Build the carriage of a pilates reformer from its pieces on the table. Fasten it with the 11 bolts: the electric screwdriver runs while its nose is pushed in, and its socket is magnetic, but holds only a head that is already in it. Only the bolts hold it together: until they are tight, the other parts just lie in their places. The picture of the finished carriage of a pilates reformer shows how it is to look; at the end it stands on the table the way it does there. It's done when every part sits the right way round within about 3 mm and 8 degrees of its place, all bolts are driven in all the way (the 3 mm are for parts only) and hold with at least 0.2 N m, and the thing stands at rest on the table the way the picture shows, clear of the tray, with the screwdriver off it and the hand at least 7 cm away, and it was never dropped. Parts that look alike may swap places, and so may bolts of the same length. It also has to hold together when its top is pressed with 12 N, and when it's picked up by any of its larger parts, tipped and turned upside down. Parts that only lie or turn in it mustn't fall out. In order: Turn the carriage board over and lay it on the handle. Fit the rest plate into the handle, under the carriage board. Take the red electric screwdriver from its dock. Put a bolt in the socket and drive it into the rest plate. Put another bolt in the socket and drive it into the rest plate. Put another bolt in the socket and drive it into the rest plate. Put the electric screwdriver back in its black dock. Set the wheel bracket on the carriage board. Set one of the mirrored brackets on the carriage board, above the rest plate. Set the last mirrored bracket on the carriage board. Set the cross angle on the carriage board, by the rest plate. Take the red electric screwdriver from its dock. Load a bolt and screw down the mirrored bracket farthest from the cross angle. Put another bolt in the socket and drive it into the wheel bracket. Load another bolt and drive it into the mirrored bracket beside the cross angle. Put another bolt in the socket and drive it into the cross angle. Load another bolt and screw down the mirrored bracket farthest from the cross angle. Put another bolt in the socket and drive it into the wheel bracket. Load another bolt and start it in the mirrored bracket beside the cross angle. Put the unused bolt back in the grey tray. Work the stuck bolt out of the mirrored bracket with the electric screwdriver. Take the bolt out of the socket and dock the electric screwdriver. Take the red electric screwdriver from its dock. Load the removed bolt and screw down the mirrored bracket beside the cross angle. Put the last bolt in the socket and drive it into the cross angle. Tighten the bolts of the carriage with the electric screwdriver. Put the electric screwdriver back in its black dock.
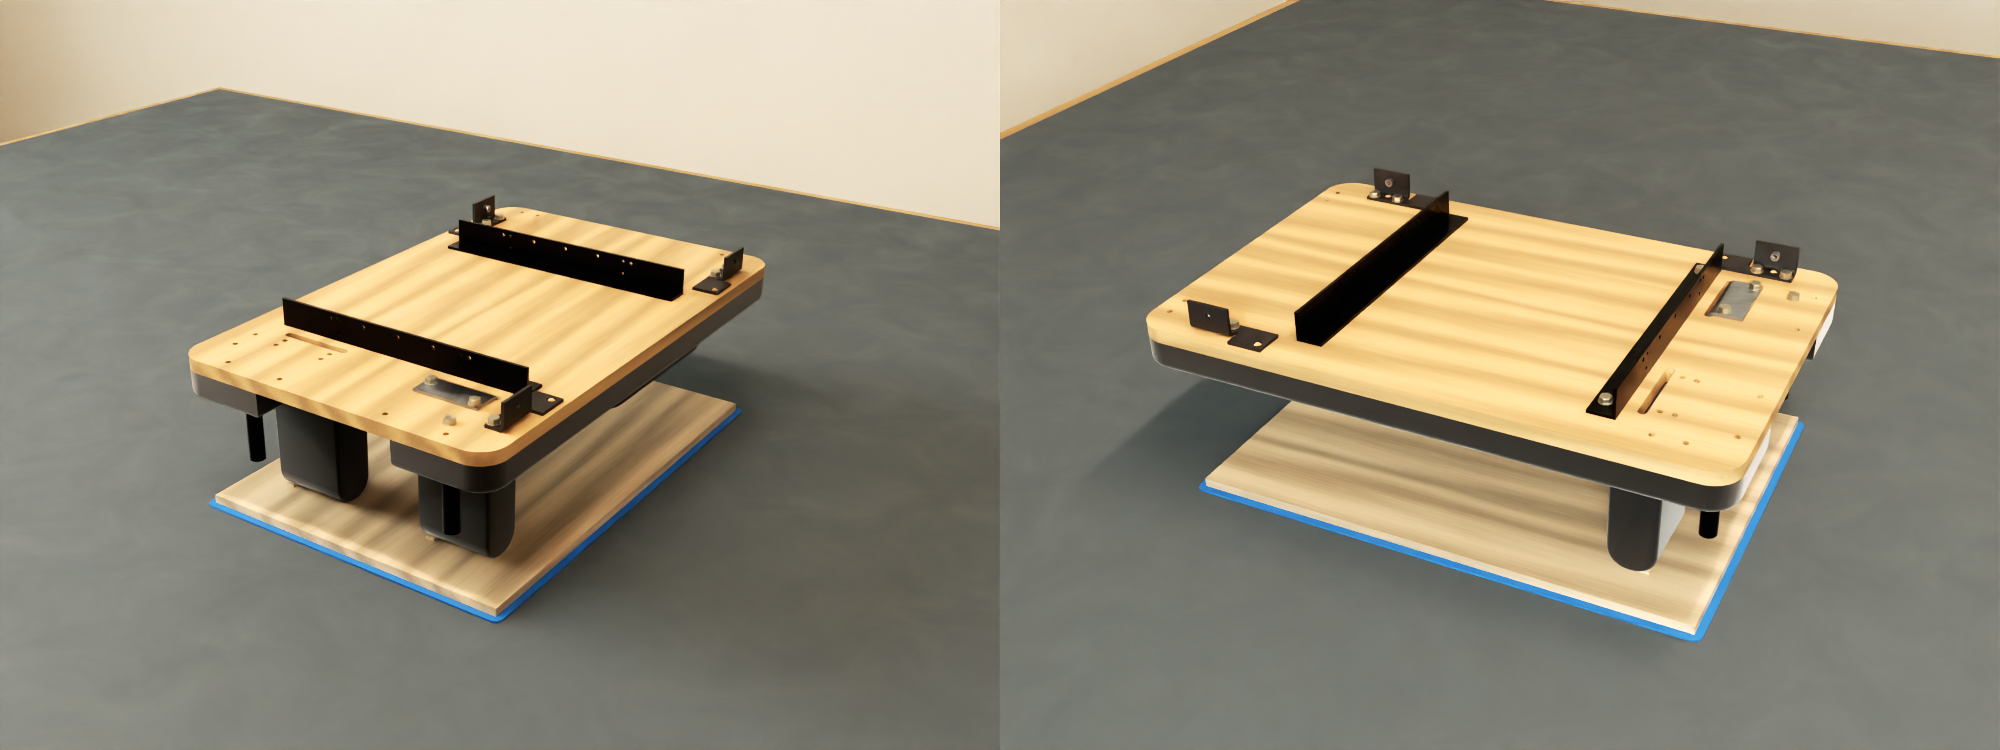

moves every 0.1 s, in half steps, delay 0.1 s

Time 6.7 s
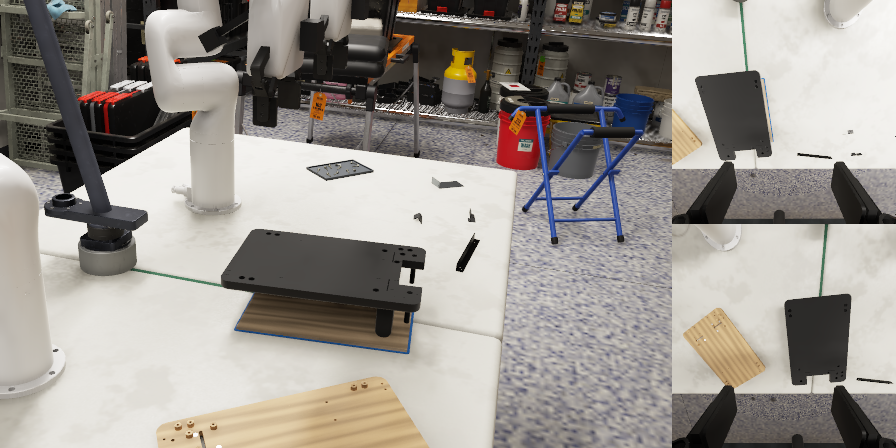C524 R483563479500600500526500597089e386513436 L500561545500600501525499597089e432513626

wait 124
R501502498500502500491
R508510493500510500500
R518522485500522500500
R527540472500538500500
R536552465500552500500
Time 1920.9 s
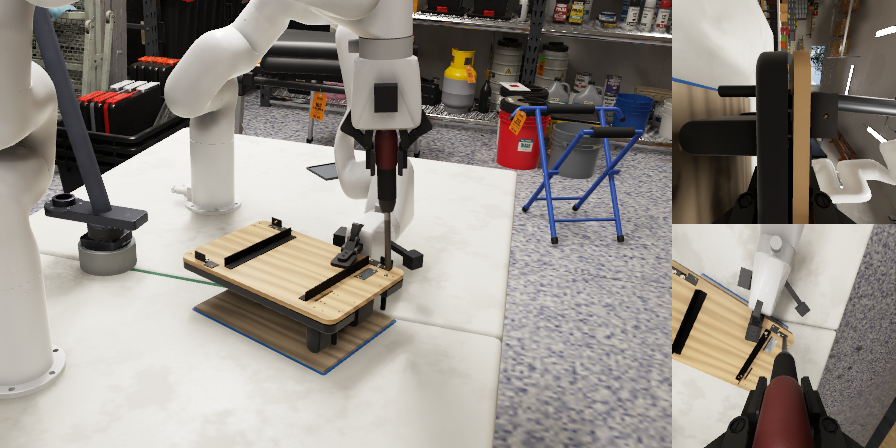C524 R523584496508600497599491493033e418515457 L508632500461501408500400499024e490538587

R500502500
R500502500
R498500499
hold
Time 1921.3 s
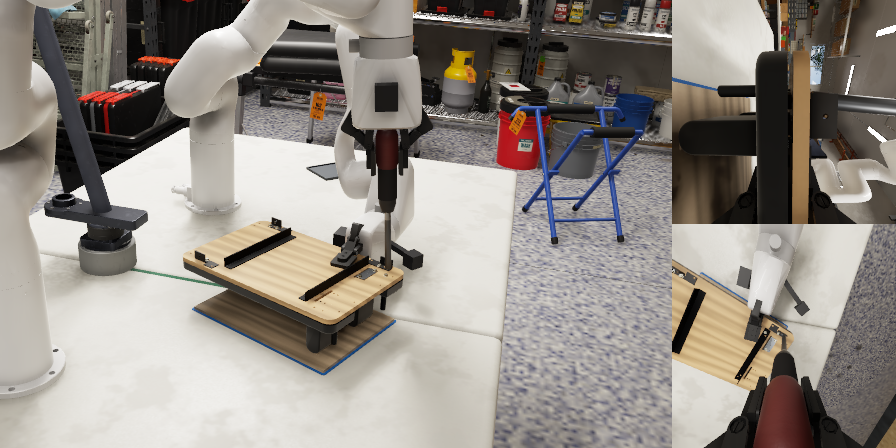C524 R523584496509600496599491493033e418515457 L508632500461502408499400498024e490538587

hold
R500500500502492501500
R499500497502478501500
R499500495502468504500
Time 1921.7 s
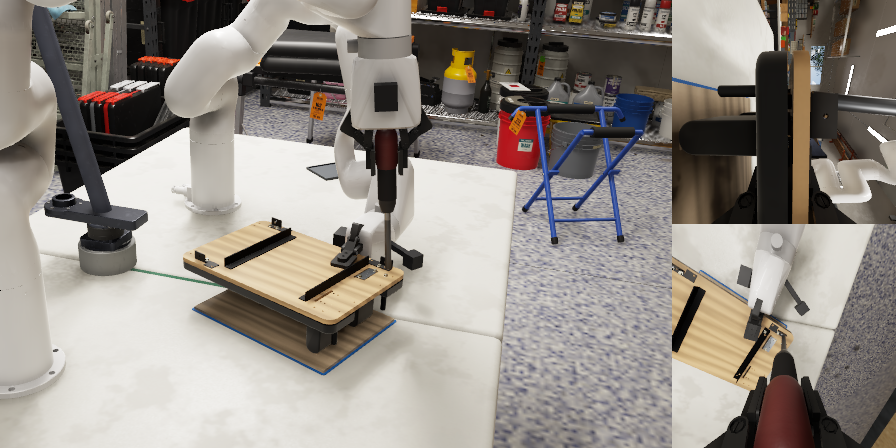C524 R522584496510599496599490501033e417515457 L508632500461501408499400499024e490538587

R499502495502466504500
R499500497503466502500
R498500496502464504500
R499500495502464501500
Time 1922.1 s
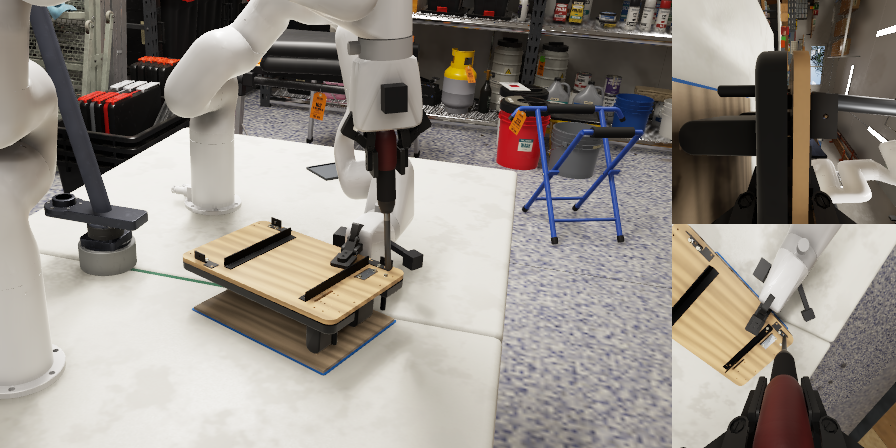C524 R523584495510599500596490526033e417514456 L508632500461502408499400498025e490538587

R500500496501464503500
R500500496501464503500
R501500494501466503500
R500500496499466502500
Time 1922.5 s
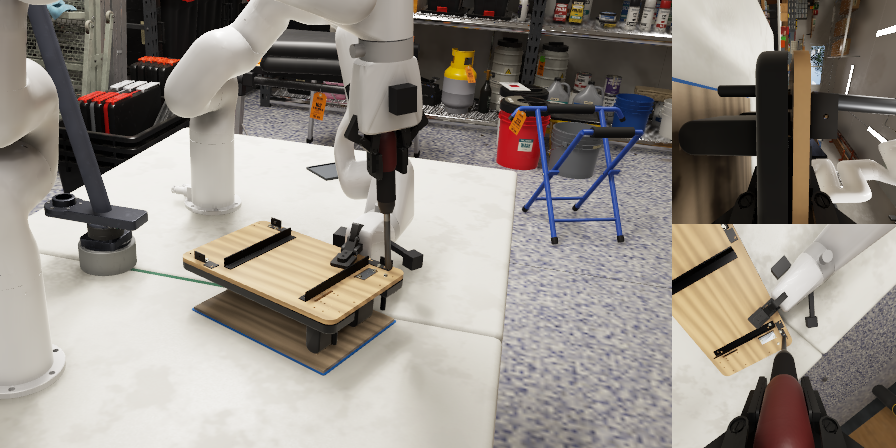C524 R523584494509600503586490550033e416514456 L508632500461501408500400499024e490538587

R501502494499466502500
R501502494498464503500
R501504494498464503500
R502502497498464503500
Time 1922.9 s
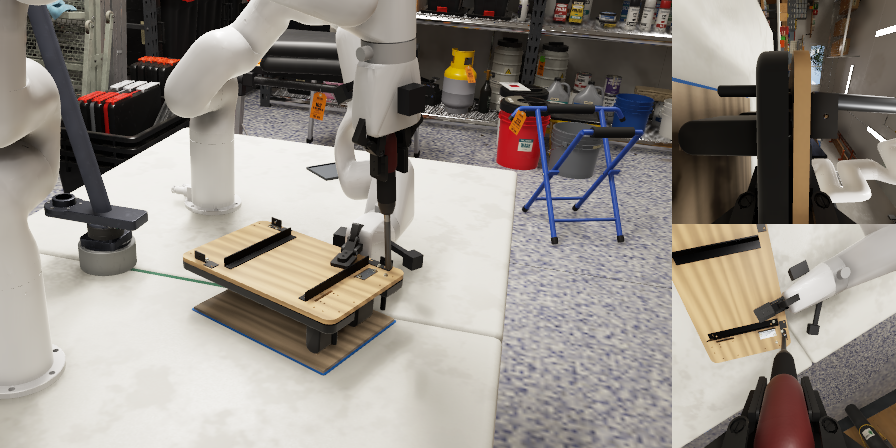C524 R524584494509599505570490571033e417514456 L508632500461501408499400499024e490538587

R500502496498466503500
R503502495498466503500
R503502495498464503500
R503502495498466503500
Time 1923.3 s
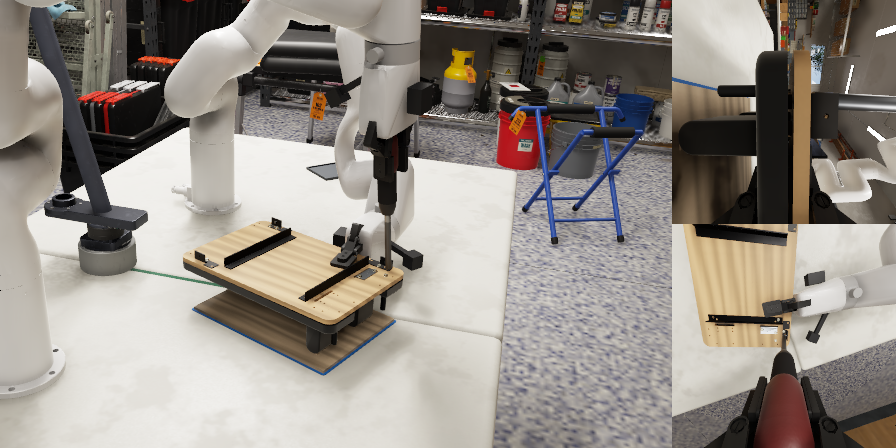C524 R524584493507599508549490586033e418515455 L508632500461501408500400499024e490538587

R502502497498466503500
R502502497496464502500
R502502497498464503500
R502502497498466503500
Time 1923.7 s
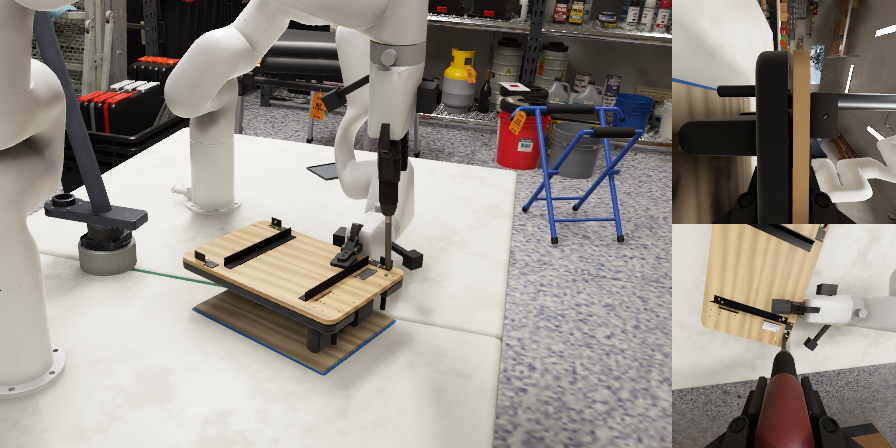C524 R525584493505600508526491596033e420515455 L508632500461501408500400499024e490538587

R503502495499466502500
R503502495499464502500
R504502498496464502500
R504502498497466501500
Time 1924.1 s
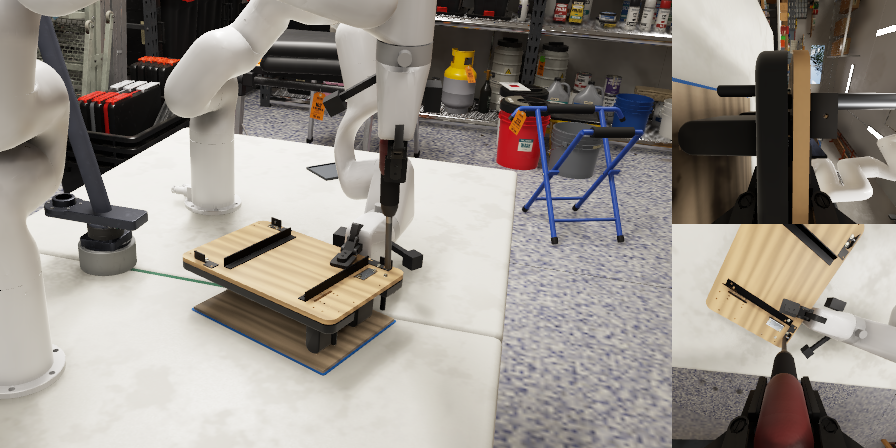C524 R526584493502600509500491600033e422516454 L508632500461501408500400499024e490538587

R504502498500466500500
R504504498499466502500
R503508499496466502500e526512471
R503504499497472501500e530514451
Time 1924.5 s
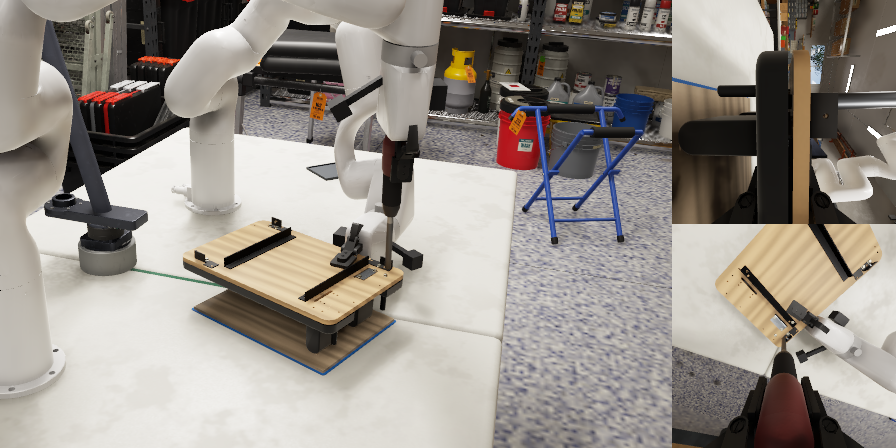C524 R526584493500600510475491596033e425517452 L508632500461501408499400499024e490538587

R503500495
hold
hold
hold
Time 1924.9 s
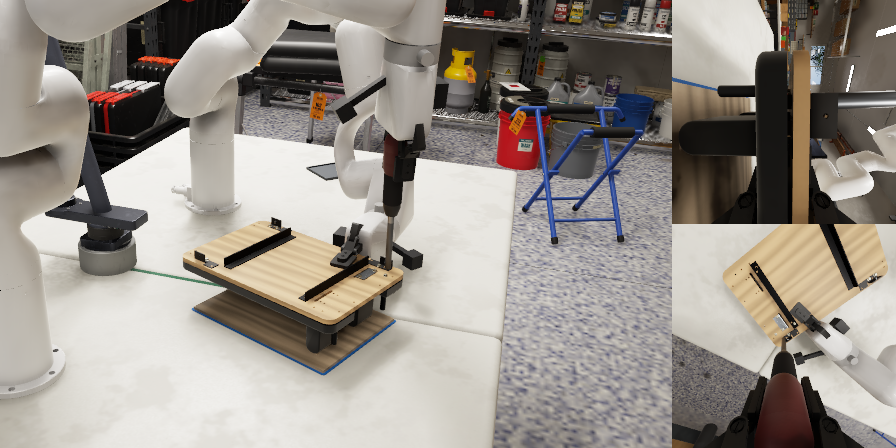C524 R527583493500600510469491595033e427519448 L508632500461501408499400499024e490538587

hold
hold
hold
hold
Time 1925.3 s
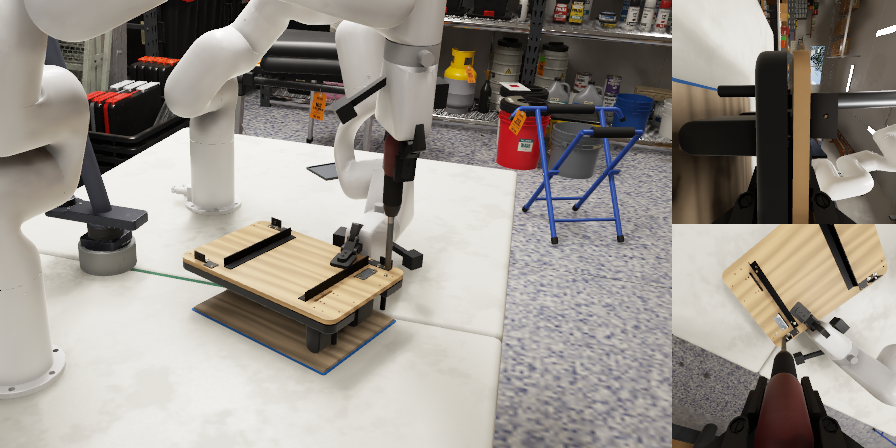C524 R527583493500600510469491595033e427519448 L508632500461501408499400499025e490538587

hold
R500506496
R499504497497500501500
hold
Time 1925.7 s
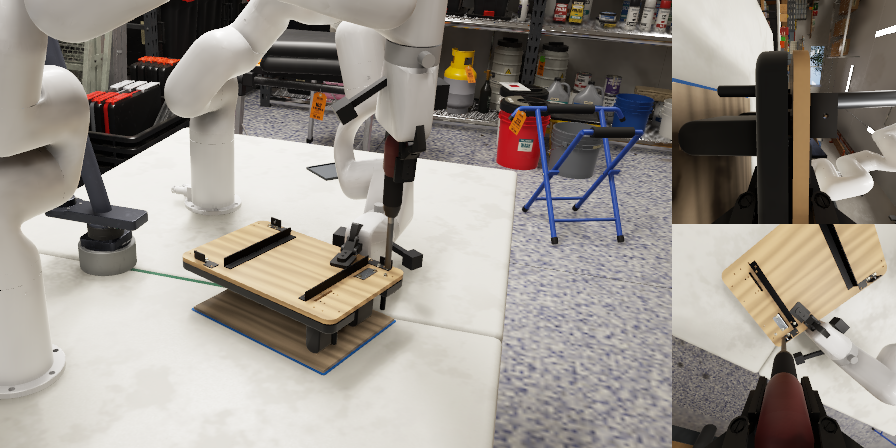C524 R527583493500599510469490594033e427519447 L508632500461501408499400499024e490538587

hold
R500506496
hold
hold
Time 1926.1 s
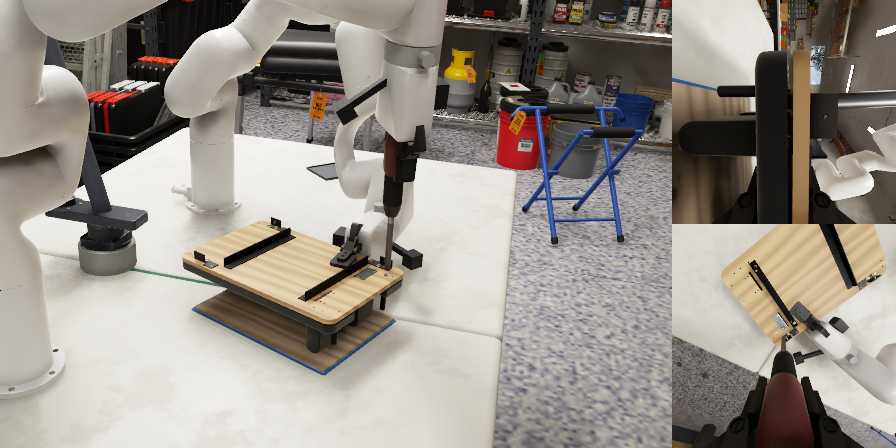C524 R527584493500599511469490594033e427519447 L508632500461501408499400499024e490538587

R499502497
hold
hold
hold
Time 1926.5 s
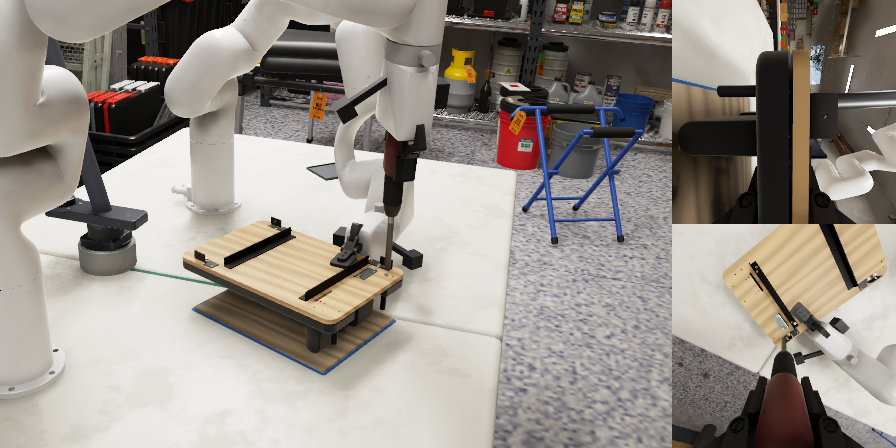C524 R527584493499599511469490594033e427519447 L508632500461501408499400499024e490538587

hold
hold
R499506497
R498504499
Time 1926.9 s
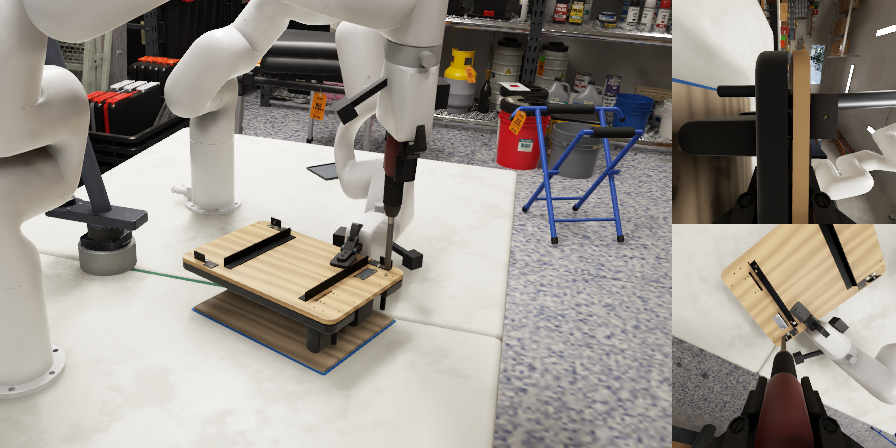C524 R527584493499599510469490595033e427519447 L508632500461501408499400499025e490538587

hold
R500506496
R499504497
R499506497
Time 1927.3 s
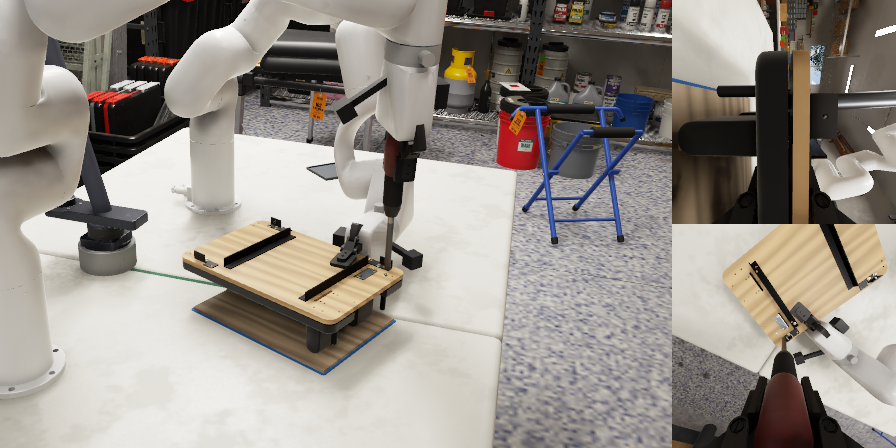C524 R527583493500599510469490594033e427519447 L508632500461501408499400499025e490538587

R499502497
hold
hold
R499504497
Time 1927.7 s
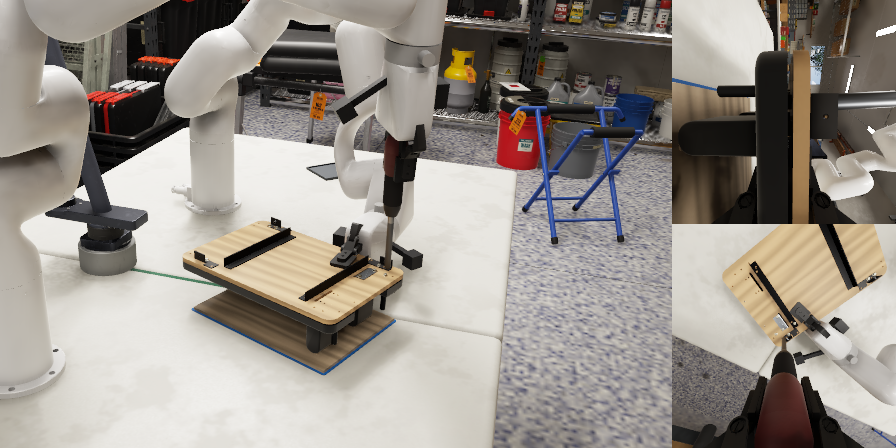C524 R527583493499599510469490594033e427519447 L508632500461501408499400499025e490538587

hold
hold
hold
hold
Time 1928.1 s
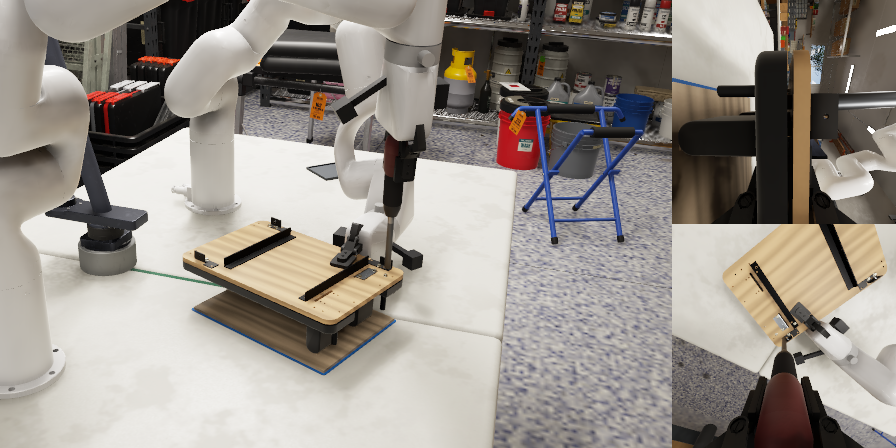C524 R527583493500599511469490594033e427519447 L508632500461501408499400499024e490538587

hold
R499506497
hold
R499502497
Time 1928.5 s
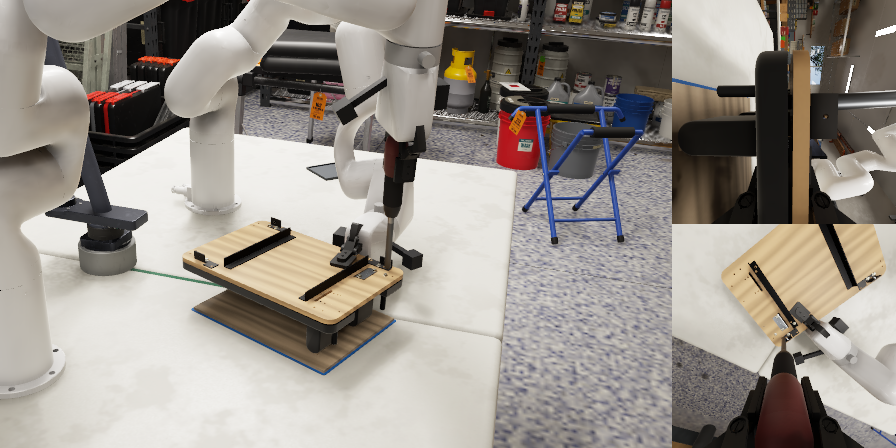C524 R527584493500599511469490594033e427518447 L508632500461501408499400499025e490538587

hold
R499504497
R499506497497500501514
R499506497497500501507
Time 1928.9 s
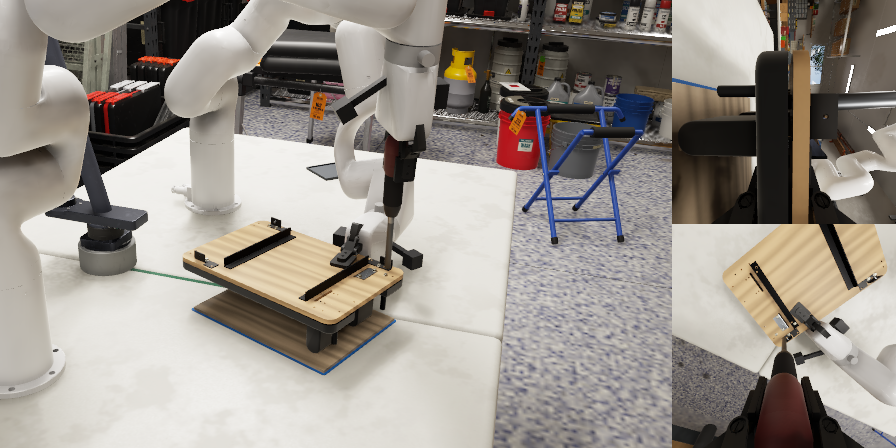C524 R527584493499600510469490595039e427519447 L508632500461502408499400498025e490538587

hold
hold
hold
hold
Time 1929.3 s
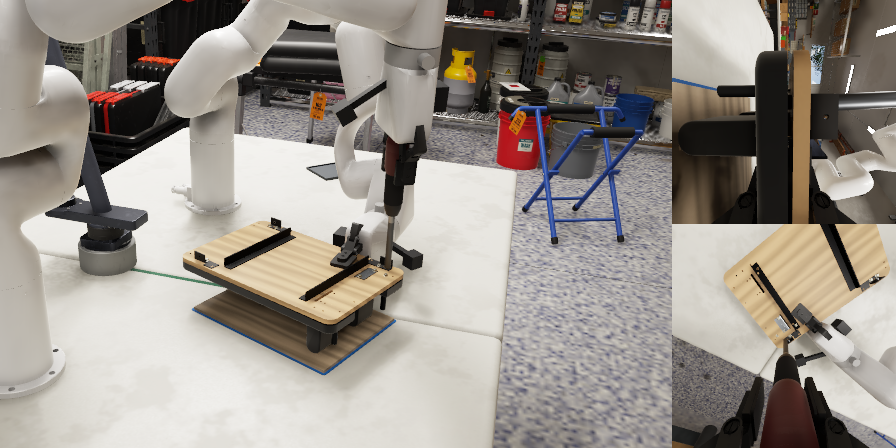C524 R527584493499600509469491595041e428519447 L508632500461501408499400499024e490538587

R500498500500506500500
R499500502502544501500
R496502502502586501500
R493504505502612504500
